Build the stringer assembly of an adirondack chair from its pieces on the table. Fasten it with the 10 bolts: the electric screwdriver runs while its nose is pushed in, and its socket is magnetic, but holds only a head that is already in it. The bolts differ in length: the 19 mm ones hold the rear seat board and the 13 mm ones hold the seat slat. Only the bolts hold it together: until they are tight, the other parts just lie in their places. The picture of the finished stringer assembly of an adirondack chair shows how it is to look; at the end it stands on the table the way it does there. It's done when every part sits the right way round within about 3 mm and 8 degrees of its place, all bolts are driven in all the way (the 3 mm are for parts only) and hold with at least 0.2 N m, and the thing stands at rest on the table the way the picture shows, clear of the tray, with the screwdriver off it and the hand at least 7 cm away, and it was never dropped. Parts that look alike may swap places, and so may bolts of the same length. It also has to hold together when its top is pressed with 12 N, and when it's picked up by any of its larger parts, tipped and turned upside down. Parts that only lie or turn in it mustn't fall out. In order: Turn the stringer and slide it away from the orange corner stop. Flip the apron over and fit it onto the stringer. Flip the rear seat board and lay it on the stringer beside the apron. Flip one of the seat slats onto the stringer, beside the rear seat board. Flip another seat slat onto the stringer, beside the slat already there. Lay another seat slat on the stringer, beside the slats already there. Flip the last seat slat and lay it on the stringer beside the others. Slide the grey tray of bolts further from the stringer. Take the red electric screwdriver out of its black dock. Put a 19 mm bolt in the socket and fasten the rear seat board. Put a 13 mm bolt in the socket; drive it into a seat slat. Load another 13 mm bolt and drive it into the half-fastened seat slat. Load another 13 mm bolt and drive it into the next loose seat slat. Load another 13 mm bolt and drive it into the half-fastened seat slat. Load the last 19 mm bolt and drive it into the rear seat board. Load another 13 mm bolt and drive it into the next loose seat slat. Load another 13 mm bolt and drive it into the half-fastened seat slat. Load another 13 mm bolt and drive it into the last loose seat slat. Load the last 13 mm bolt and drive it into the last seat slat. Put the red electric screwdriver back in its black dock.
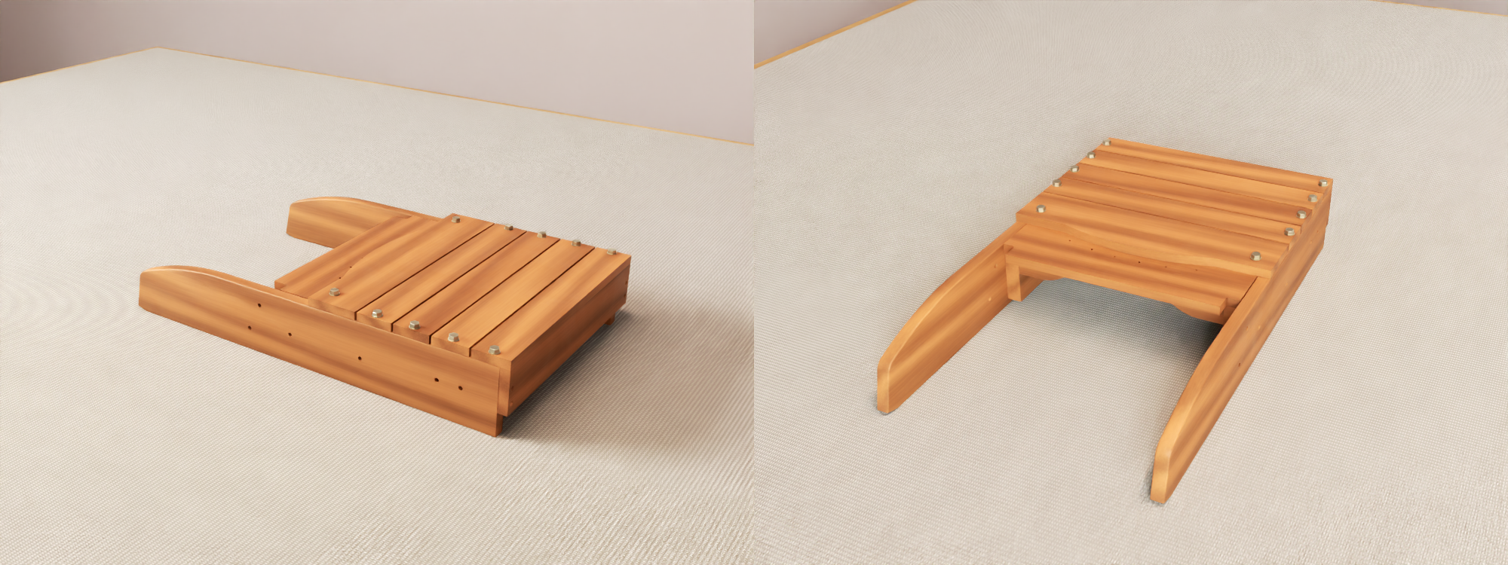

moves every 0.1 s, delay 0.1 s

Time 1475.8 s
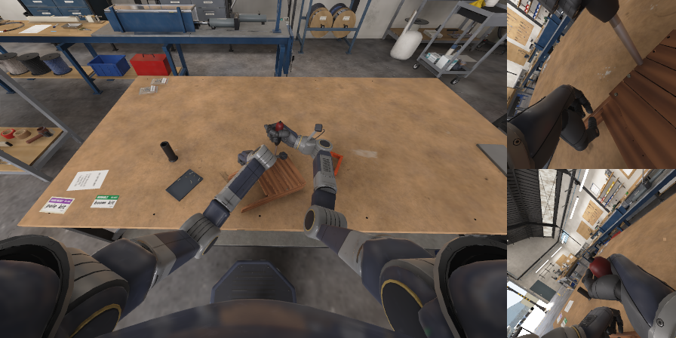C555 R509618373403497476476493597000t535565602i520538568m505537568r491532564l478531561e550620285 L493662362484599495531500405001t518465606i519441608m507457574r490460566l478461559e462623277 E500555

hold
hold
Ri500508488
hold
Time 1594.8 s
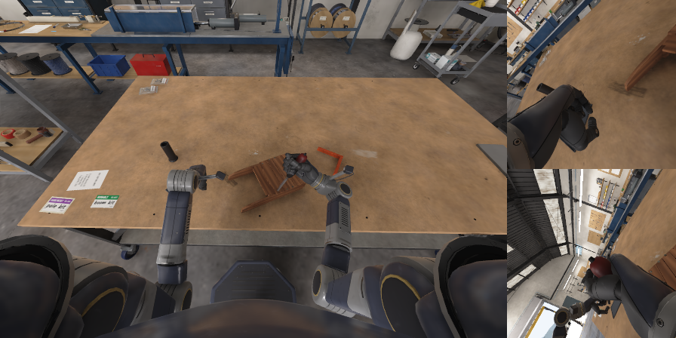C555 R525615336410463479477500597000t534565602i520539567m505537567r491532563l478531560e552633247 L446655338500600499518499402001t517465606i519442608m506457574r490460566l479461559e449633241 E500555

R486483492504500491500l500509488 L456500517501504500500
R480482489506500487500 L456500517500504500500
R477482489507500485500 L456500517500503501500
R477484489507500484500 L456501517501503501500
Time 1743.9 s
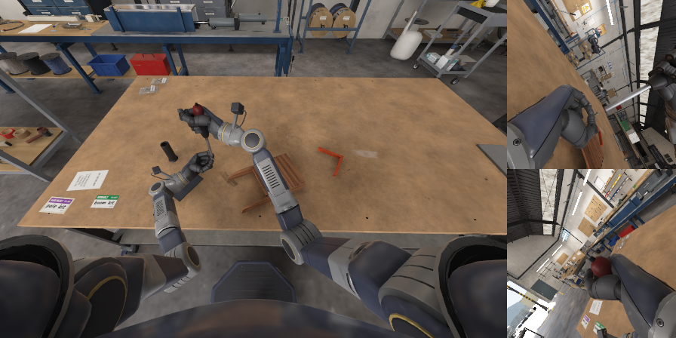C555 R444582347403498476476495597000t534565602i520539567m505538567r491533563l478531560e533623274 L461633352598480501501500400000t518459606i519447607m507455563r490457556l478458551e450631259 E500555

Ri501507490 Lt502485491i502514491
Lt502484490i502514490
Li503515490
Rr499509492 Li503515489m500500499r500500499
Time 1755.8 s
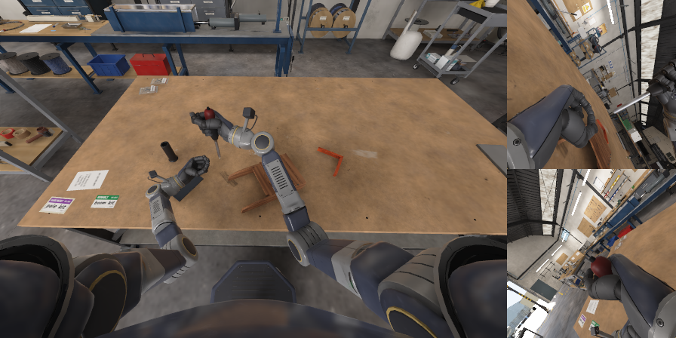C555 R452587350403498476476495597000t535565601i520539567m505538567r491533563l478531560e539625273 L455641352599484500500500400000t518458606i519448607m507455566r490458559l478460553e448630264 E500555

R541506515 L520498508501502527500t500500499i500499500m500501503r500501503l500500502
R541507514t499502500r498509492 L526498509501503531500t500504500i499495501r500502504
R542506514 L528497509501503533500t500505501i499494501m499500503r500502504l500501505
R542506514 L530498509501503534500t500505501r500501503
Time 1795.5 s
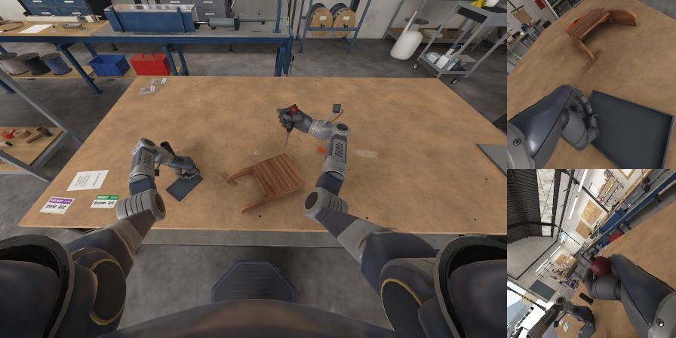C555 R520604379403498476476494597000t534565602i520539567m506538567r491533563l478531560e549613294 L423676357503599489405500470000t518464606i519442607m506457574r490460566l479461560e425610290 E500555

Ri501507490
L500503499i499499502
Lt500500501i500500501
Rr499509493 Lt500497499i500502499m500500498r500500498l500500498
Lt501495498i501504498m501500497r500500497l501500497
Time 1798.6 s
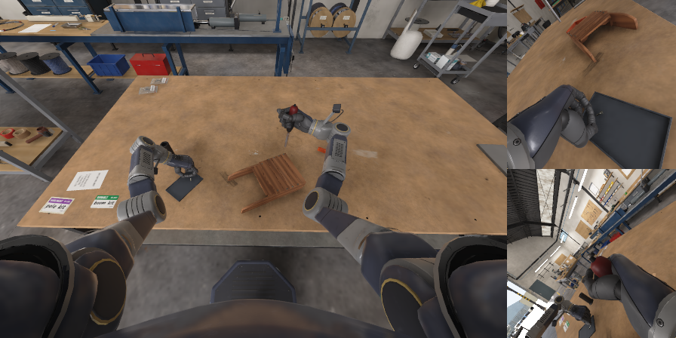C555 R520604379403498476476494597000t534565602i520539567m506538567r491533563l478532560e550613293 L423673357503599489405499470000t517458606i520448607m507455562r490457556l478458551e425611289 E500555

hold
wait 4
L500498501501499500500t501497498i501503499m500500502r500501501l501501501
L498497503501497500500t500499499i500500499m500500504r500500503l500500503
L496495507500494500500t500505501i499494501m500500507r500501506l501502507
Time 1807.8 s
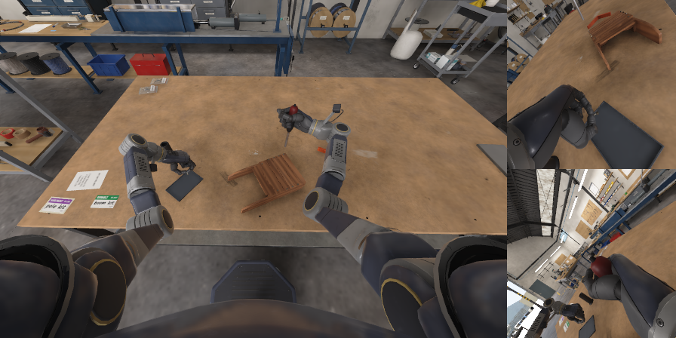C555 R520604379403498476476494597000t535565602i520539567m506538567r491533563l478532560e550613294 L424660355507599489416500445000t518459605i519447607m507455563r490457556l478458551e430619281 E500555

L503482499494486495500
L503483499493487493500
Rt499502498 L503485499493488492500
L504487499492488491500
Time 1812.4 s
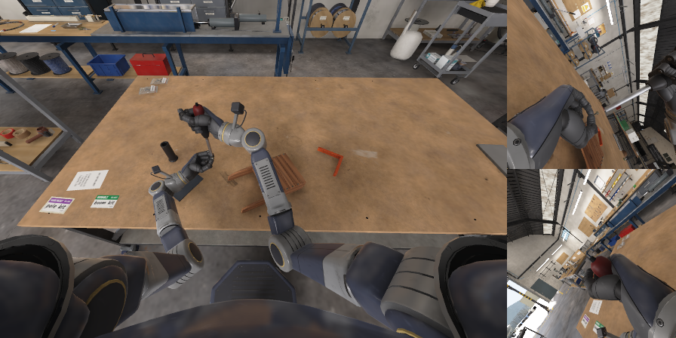C555 R444582347403498476476495597000t535565602i520539567m506538567r491533563l478531560e525622270 L461633352598480501501500400000t517459606i519447607m507455563r490457556l478458551e452631261 E500555

Rl499510489
Rm500506491
hold
Rr499508492
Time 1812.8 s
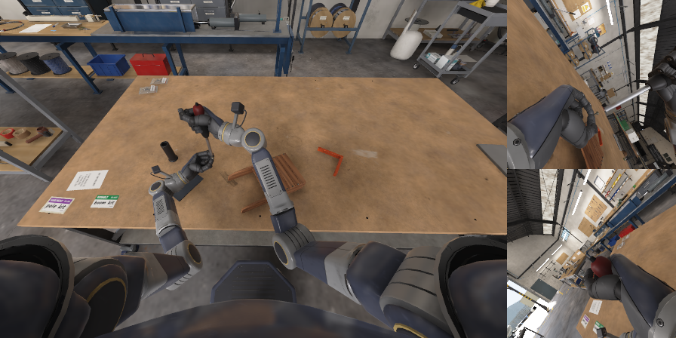C555 R444582347403498476476495597000t535565602i520539567m506538567r491533563l478532560e528623271 L461633352598480501501500400000t517459606i519447608m507455563r490457556l478458551e451631260 E500555

Rm499506491
hold
Lt503485489
hold
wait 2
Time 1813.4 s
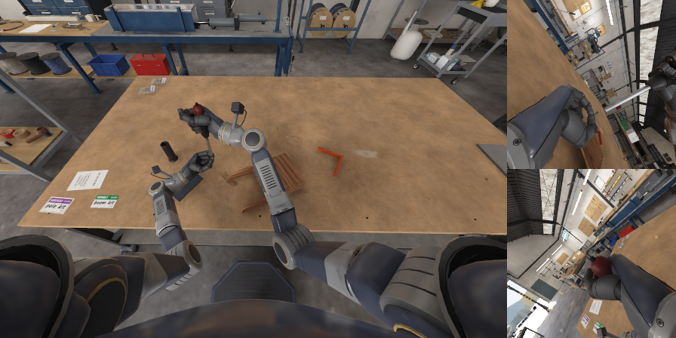C555 R444582347403498476476495597000t535565602i520539567m505538567r491533563l478532560e528623271 L461633352598480501501500400000t518459606i519447608m507455563r490457556l478458551e451631260 E500555

hold
hold
hold
hold
Rl500510488
Rt499502499m500506491
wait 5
Rt499502498
hold
hold
Rm501507491
hold
R501500499r500509493
R502502499t499502499
R502504499
R502505500m500506491
R502505499
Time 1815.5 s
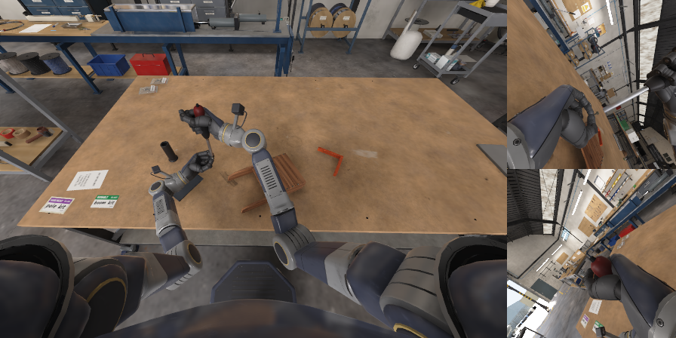C555 R444583347403499476476495597000t534565601i520539567m506538567r491533563l478532560e528623271 L461633352598480501501500400000t518459606i519447608m507455563r490457556l478458551e451631260 E500555

R502504499r499508492
R501502499m499506491
R501501499r498508492
R501501499
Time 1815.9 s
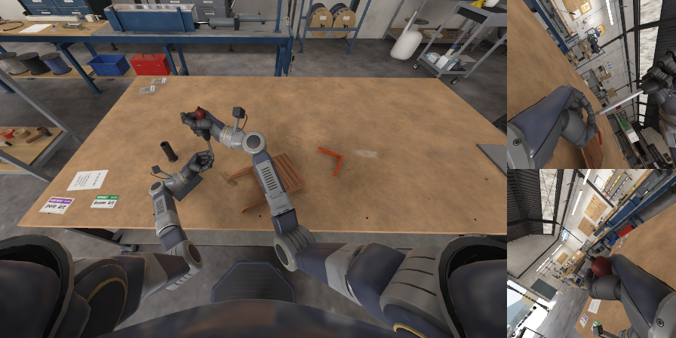C555 R444586347403498476476495597000t534565601i520539567m506538567r491533563l478532560e529623270 L461633352598480501501500400000t518459606i519447608m507455563r490457556l478458551e451631260 E500555

R501502499
R501503499t500502500
R500504498
R500504498 L501497499
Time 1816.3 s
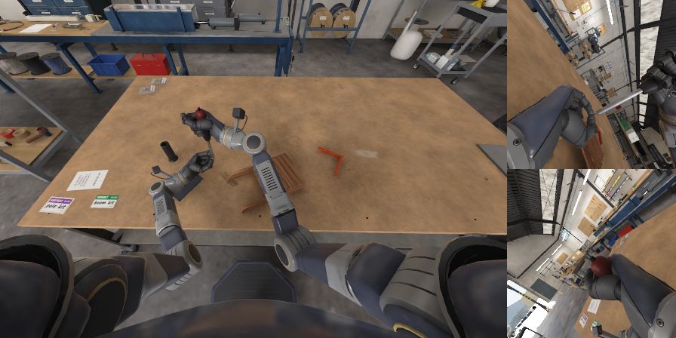C555 R444586348403499476476495597000t534565602i520539567m505538567r491533563l478532560e529624270 L461634352598480501501499400000t517459606i519447608m507455563r490457556l478458551e451631260 E500555

R499504498
R499504498t499502498
R499504498
hold
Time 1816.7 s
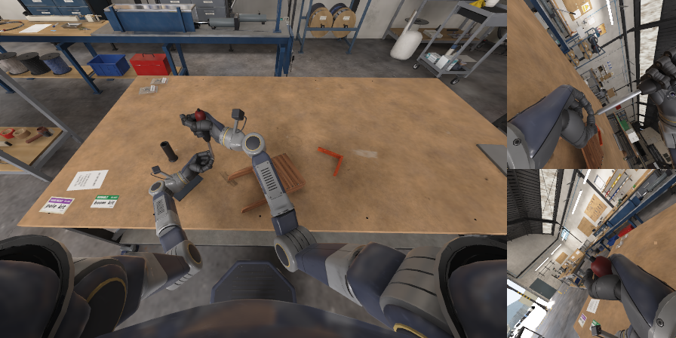C555 R444587347403500476476495597000t535565603i520539567m505538567r491533563l478532560e529624270 L461633352598480501501499400000t517459606i519447608m507455563r490457556l478458551e451631260 E500555

hold
Rt499502498
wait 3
R500503498t499502499m500506491
R499504497
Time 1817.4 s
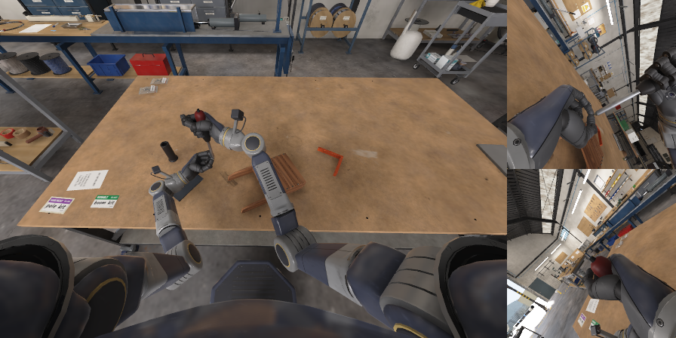C555 R443588347403500476476495597000t535565601i520539567m505538567r491533563l478532560e529624270 L461633352598480501501500400000t517459606i519447608m507455563r490457556l478458551e451631260 E500555

R498505496
R498506496
R499506497
R500505497r500509493
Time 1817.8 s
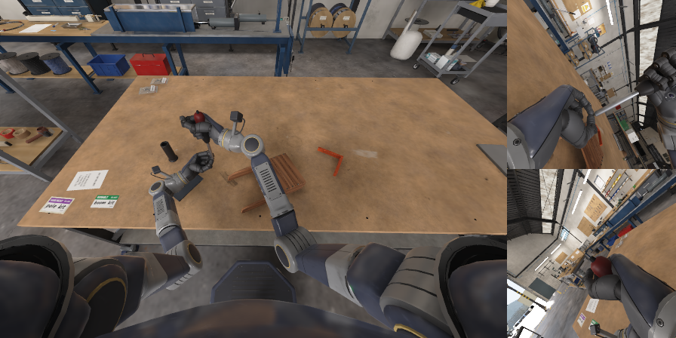C555 R443589347403500476476494597000t535565601i520539567m505538567r491533562l478531560e529624269 L461633352598480501501500400000t517459606i519447608m507455563r490457556l478458551e451631260 E500555

Lt504485490
hold
hold
hold
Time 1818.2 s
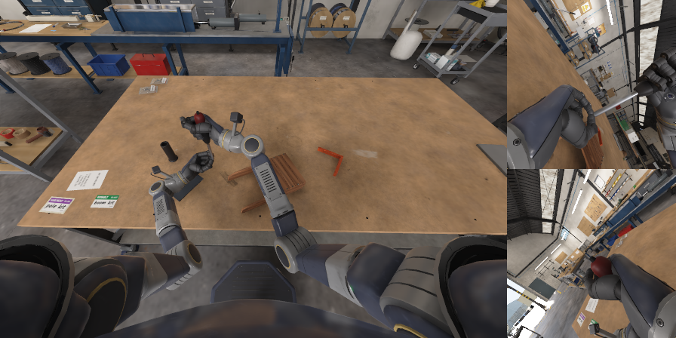C555 R443589347403500476476494597000t535565601i520539567m505538567r491533563l478532560e529624269 L461633352598480501500500400000t518459606i519447608m507455563r490457556l478458551e451631260 E500555

Rr499509493
R500502497
R501500497l499510489
R501499498r498508492
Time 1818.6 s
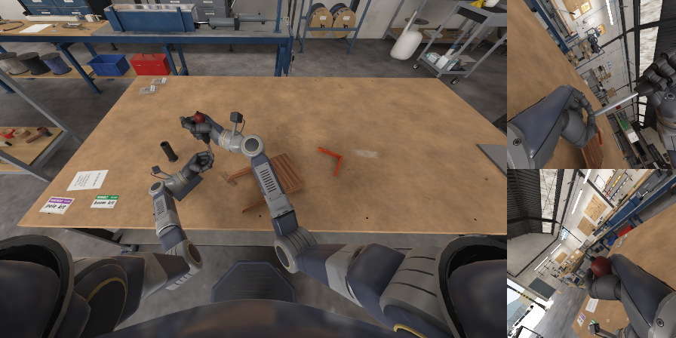C555 R443589347403501476476494597000t535565601i520539567m505538567r491533563l478532560e529624269 L461633352598480500500500400000t518459606i519447608m507455563r490457556l478458551e451631260 E500555

R502498498
R502498498
Rt499502500
hold
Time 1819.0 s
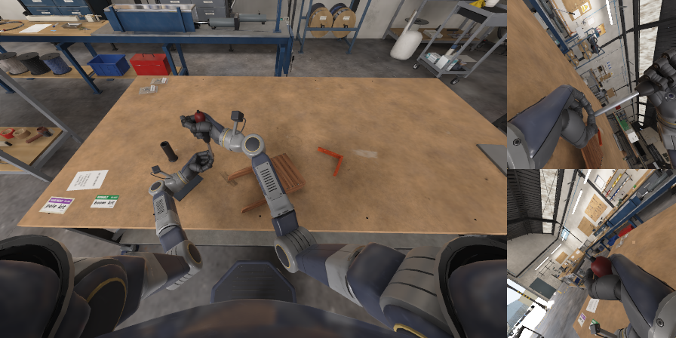C555 R443588347403500476476494597000t534565602i520539567m505538567r490533563l478532560e529624269 L461633352598480500500500400000t518459606i519447608m507455563r490457556l478458551e451631260 E500555

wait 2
Rt500503498 Lt502485490i502514490
Lt502489493i502510493m500499500
Rl500510488 Lt501492495i501508495
Rt499503497 L502499499t501493496i501506496
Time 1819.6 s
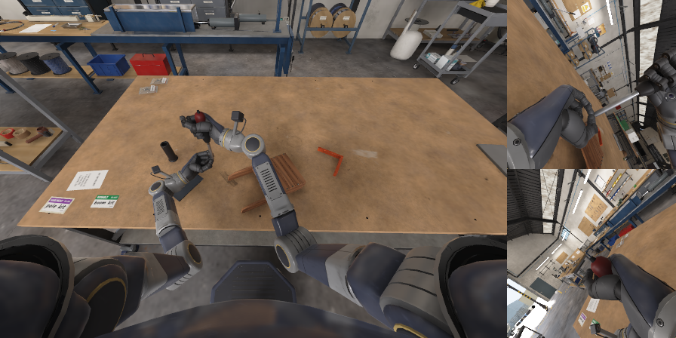C555 R443588347403500475475494597000t535565603i520539567m505538567r490533563l478532560e529624269 L461633352598480501501500400000t518459606i520447608m507455563r490457556l478458551e451631260 E500555

L502500499t501495497i501505497
L501504499i501504497
Rm501506491 L501507499t501496498i501504498
Rl499510488 L501511499t500496498i500503498
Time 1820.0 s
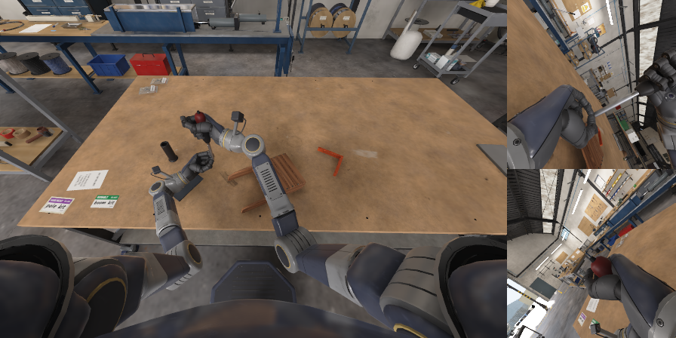C555 R443589347403500475475494597000t535566601i520539567m505538567r490533563l478532560e529624269 L461634352598480501501500400000t518460606i519447608m507455563r490457556l478458551e451631260 E500555

L501513499t500497498l501500501
Rt499502499 L501511499t500496498m500501501r500501501
L500507499
Rm500506491r500509493 L500503499m500501502l501500501
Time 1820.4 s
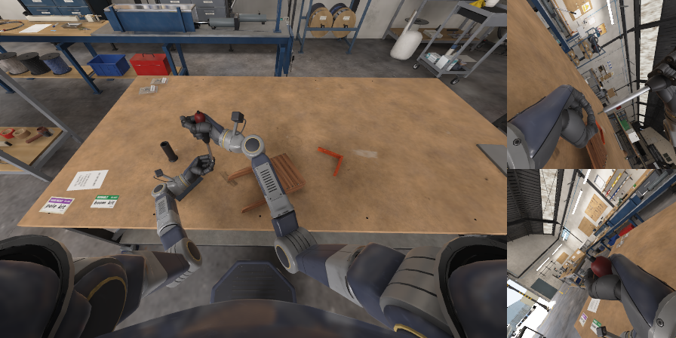C555 R443588347403498475476495597000t535566601i520539567m506538567r490533563l478531560e529624269 L461639352598480501501500400000t518459606i519448607m507455563r490457556l478458551e451630262 E500555

L501497499r500500501
Ll500501501
hold
Rm499506491l500510488
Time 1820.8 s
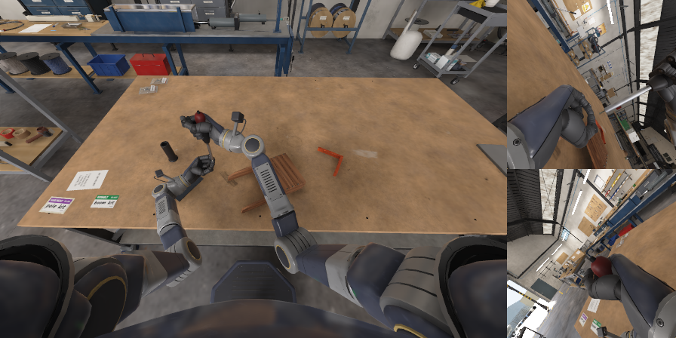C555 R443588347403498476476495597000t535566602i520539567m506538567r491533563l478531560e529624269 L461639352598480501501500400000t518458606i519448607m507456565r490457558l479459552e451630262 E500555

L501499499
Rr499508492 Lt500498499
L501501498i500502500m500500501
Rr498508492 L501502498l501500501
L501501499r500501501
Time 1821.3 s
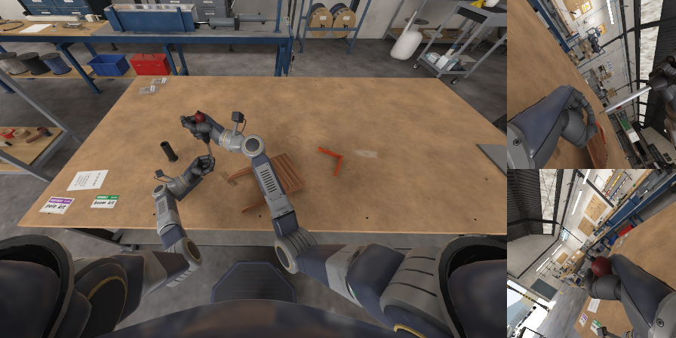C555 R443588347403498476476495597000t535566602i520539567m505538567r491533563l478532560e529624269 L461639352598480501500500400000t518459606i519448607m507456565r490457558l478459552e451630262 E500555

Lt500497498
hold
hold
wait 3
Rt499501499
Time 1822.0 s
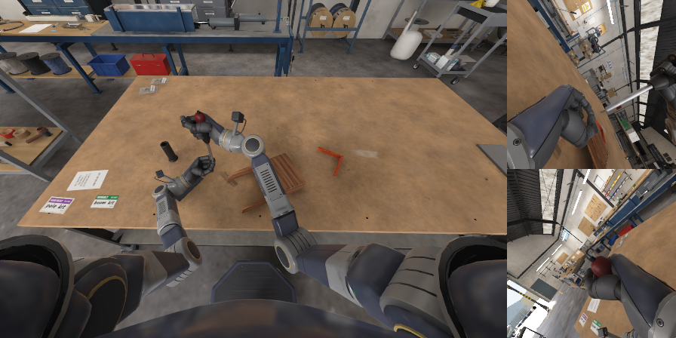C555 R443588347403498476476495597000t534565602i520539567m505538567r490533563l478532560e529624269 L461640352598480501501500400000t518459606i519449607m507456565r490458559l479459553e451630262 E500555

hold
Rm500506491
Rr499509493
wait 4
Rl499510488
Rt499502500
Rm501506491r500508492
hold
hold
hold
Rt500503498
R501497498 L499499499
R501496498m500506491l500510488 L496499499
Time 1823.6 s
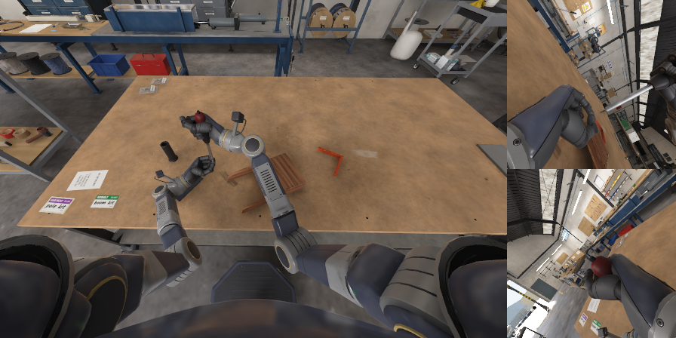C555 R443588347403498476476495597000t535565603i520539567m506538567r491533563l478531560e529624269 L461640352598480501500500400000t518459606i519449607m507456565r490458559l479459553e451630262 E500555

R504494498t499503498r499509492 L493499499
R508494499 L491500499
R518496498m499506491 L489500498
R528498496r498508492 L490499497501500502500t500497499m499500501
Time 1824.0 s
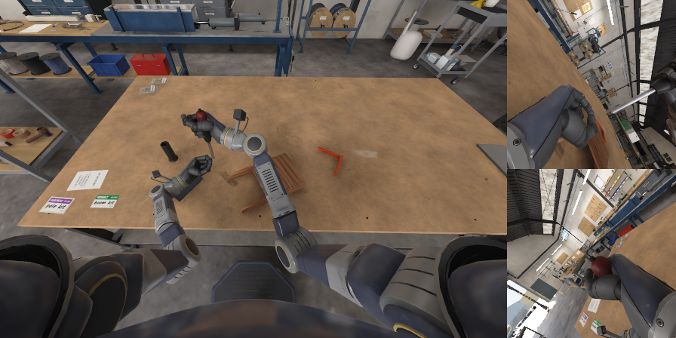C555 R446586346403499476476495597000t535565602i520539567m506538567r491533563l478532560e530624269 L457640352598480501501500400000t518459606i519449607m507456565r490458559l479459553e450630264 E500555

R537501496 L498498496501500508500
R542504495 L509498494501501515500
R544505495t499503497 L521498490501502522500t500499499i500500499m500500502r500500502l500500502
R544505496 L530498488501502528500t500502499i500497500r500502503l500500503
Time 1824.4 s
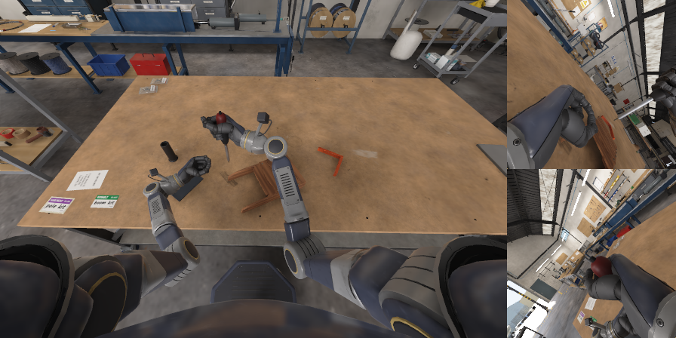C555 R462588345403499476476495597000t535565602i520539567m505538567r490533562l478532560e536627266 L458641350600496500500501400000t518458607i519448608m506456566r490458559l479459553e449630262 E500555

R545505496r499509493 L535497487501503531500t500505500i499495500m500503505r500501506l500501503
R545505496 L538497486501503532500i499495501m500500507
R544506496t499502499 L539498486501502533500t500504501i499496501l500500502
R544506495 L540499487502502532500t500503500i500497500r500500502l500500502
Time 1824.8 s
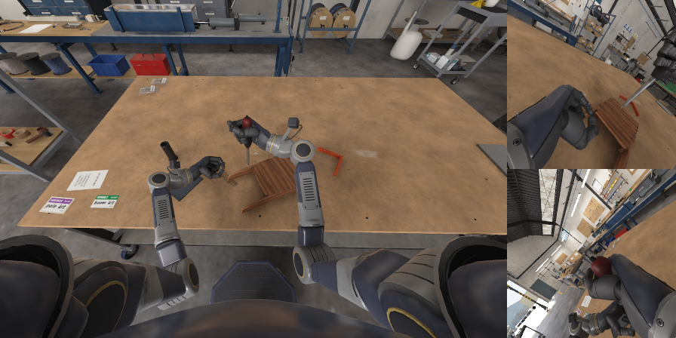C555 R481591344403498476476495597000t535566601i520539567m505538567r491533563l478532560e541630262 L473642345590542496495500400000t518463606i518443608m506457572r490460565l479460557e451633250 E500555

R544505495 L542501487501501531500
R544505495500499499500 L544504486500499530500t500501500
R545505496 L546505487500497529500l500500501
R544506496 L547507488500495529500
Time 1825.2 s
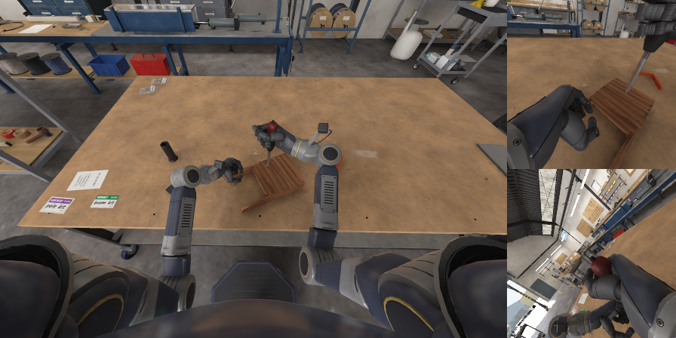C555 R500593343403499476476495597000t535566601i520539566m505538567r491533563l478532560e545631260 L490644339562579495495498400001t518465606i519441608m506456574r490460566l478460558e450633243 E500555

R544506496 L548508489500494529500l500501501
R544505496m500507491 L548509489499493528500
R543505496 L548510489499493528500
R543506496t499501499 L547510489500494528500
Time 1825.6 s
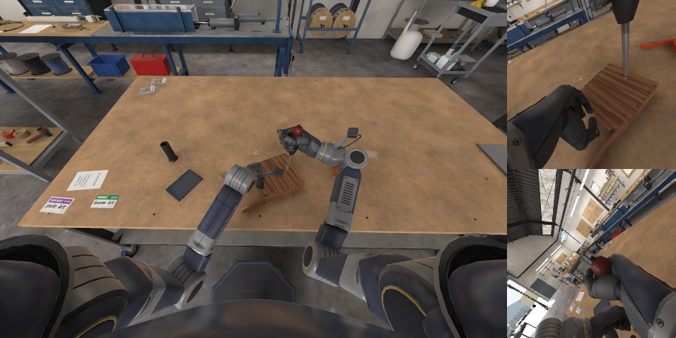C555 R519596342403499476476495597000t535566601i520539566m505538567r491533563l478532560e548631262 L510649335524597498506496400001t518465607i519441608m506456574r490460566l478461560e454632251 E500555

R542506496l499510488 L543510489500494525500
R539506496500500499500 L537510491500495521500
R531508496 L526511493500497515500
R522511497 L515512495500498509500
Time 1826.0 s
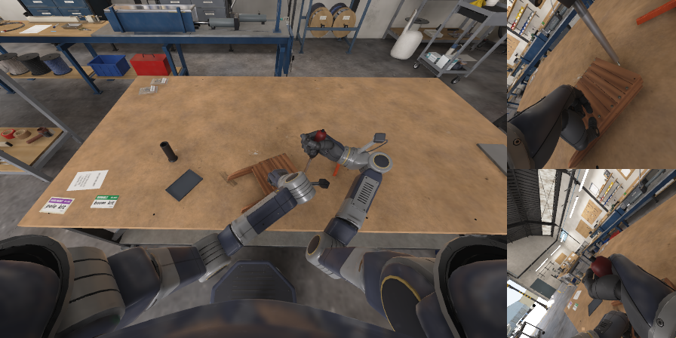C555 R537600340403499476476495597000t534565601i520539566m505538567r490533563l478532560e551629267 L527653331489599498514499401001t518465607i519441608m506456574r490460566l478461560e471626264 E500555

R511514498m501507491 L505513497500499504500
R503517498r500508492 L500512499
R499517498 L499509499
R499515499 L499505499
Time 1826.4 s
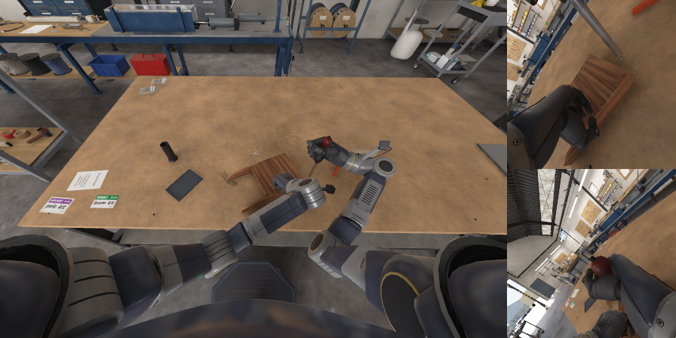C555 R542607340403499476476495597000t534565601i520539566m506538567r491533562l478531560e553629268 L529659331483599498516500401001t518465607i519441608m506456574r490460566l478461560e475623266 E500555

R500510499t500502500 L499502499
R499506499
Rm500507491
R498500499r499508492l500510488
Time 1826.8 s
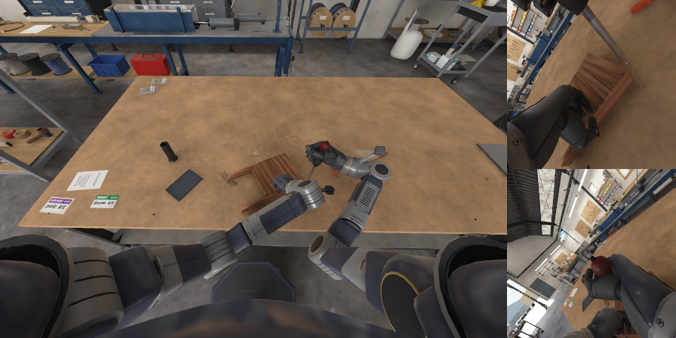C555 R542611340403499476476495597000t535565602i520539566m506538567r491533562l478531560e553629267 L529660331483599498516500401001t518465607i519441608m506456574r490460566l478461560e475624266 E500555

hold
Rt499502498m499507491
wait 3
Rr498509493
hold
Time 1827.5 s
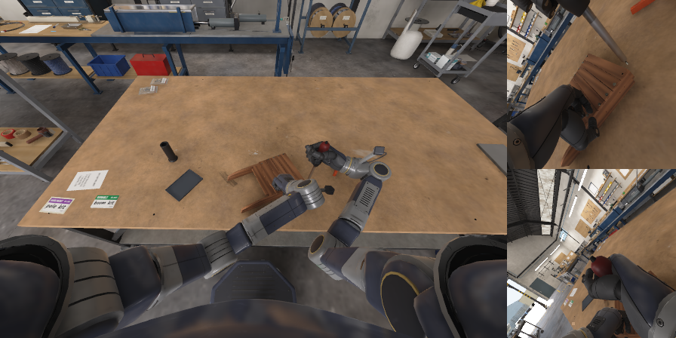C555 R542611340403499476476495597000t535565602i520539566m505538567r490533563l478532560e553629267 L529660331483599498516500401001t518465607i519441608m506456574r490460566l478461560e475624266 E500555

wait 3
Rl499510488
hold
hold
Rr499508492
hold
Rm500506491
Rr500509493
hold
R497499499
R494500498
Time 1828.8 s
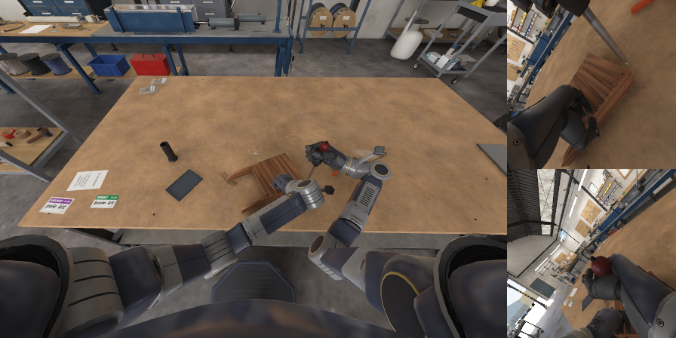C555 R542611340403499476476495597000t535565602i520539566m505538567r491533563l478531560e553629267 L529660331483599498516500401001t518465607i519441608m506456574r490460566l478461560e475624266 E500555

R491502497
R489503497m501507491
R490503498
R493503498r499508492
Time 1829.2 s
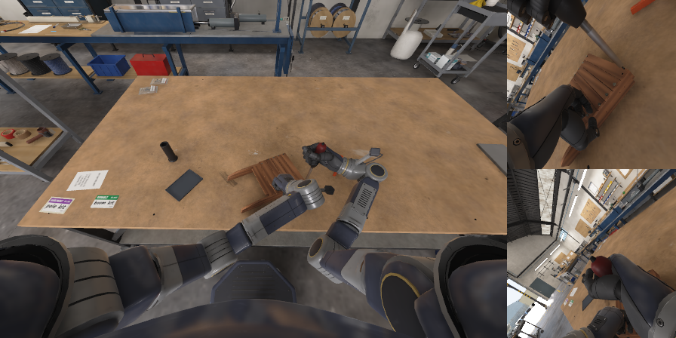C555 R539613340403499476476495597000t535565602i520539566m505538567r491533563l478531560e552630264 L529660331483599498516500401001t518465607i519441608m506456574r490460566l478461560e475624266 E500555

hold
R499500499
R499500499
Rm500506491
